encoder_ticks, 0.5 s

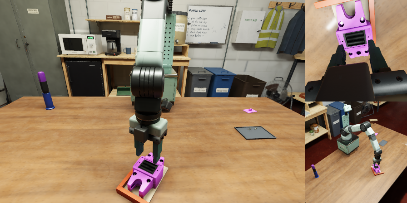R joints -3 53 -7 92 10 35 22, 529 -42 860, 0 1 -100, -53 -85 -1, 48. Camera 877 -56 1187, -91 6 -41, 5 100 3
2010,2657,1968,3097,2167,2450,2301,48

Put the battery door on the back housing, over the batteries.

1944,2592,1957,3184,2179,2428,2362,26
